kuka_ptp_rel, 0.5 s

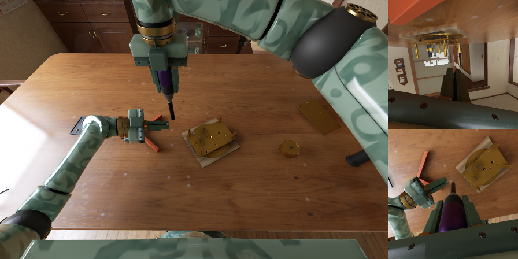R joints 106 -3 -80 73 -132 127 -147, 487 70 270, -1 0 -100, -2 -100 0, 33. L joints 23 29 -19 97 123 -73 109, 490 104 95, 20 -96 -22, 94 13 30, 3. Torso joints 269. Base. Head 0 55. Camera 167 0 532, 57 0 -82, 0 -100 0

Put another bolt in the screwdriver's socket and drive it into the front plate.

R: PTP_REL {A1 -0.10, A2 -0.01, A3 -0.03, A4 -0.06, A5 -0.02, A6 -0.07, A7 -0.02}
R: GRIP(0.0)
L: PTP_REL {A1 -1.28, A2 -2.52, A3 -1.31, A4 -0.47, A5 2.21, A6 3.67, A7 10.14}
L: GRIP(0.2)
